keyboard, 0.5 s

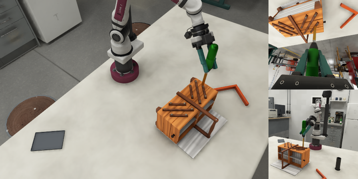R 273 622 601, 28 74 -61, 91 0 42, 32. Camera 921, -5 78 63, 100 6 0

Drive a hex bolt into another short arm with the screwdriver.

> a59 r1 s50 e15 x31
